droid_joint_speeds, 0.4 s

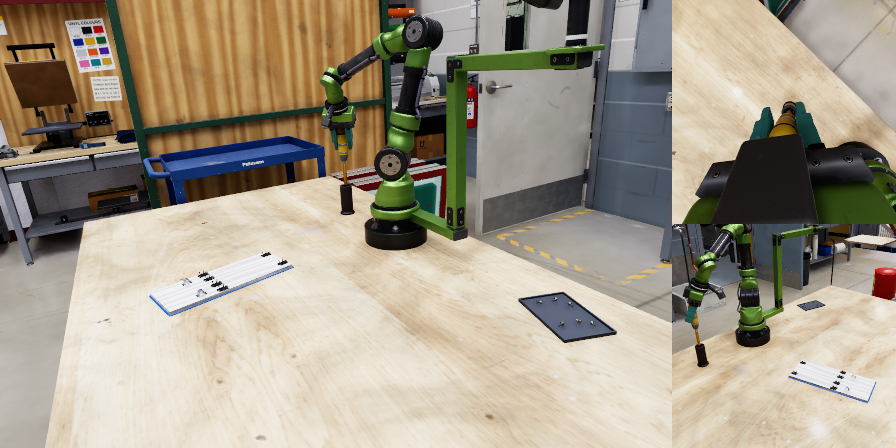R joints 41 -20 -30 130 -55 68 56, -6 -302 225, -25 -33 -91, -79 61 -1, 33. Camera 621 1013 473, -38 -86 -33, -90 43 -8

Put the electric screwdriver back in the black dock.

[0.01, 0.20, -0.12, 0.26, 0.06, -0.53, 0.33, 1.00]
